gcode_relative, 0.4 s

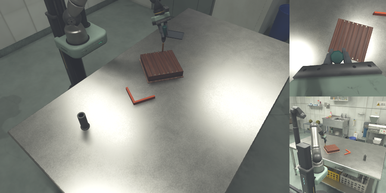R 593 279 189, 48 -12 -87, -25 -97 0, 28. Base. Camera 1251 -703 933, -42 51 -75, 76 64 0

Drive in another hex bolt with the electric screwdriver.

G91 G1 X0.0 Y0.0 Z-1.5 A0.0 B0.0 C0.0 S0.0
